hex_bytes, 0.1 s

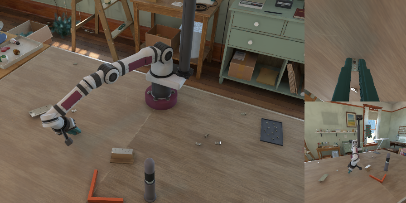R -352 925 831, 13 85 51, -91 31 -28, 12. Camera 1718, -1 67 75, 100 1 0

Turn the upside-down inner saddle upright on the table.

7EA81A8187766DB8C6E10
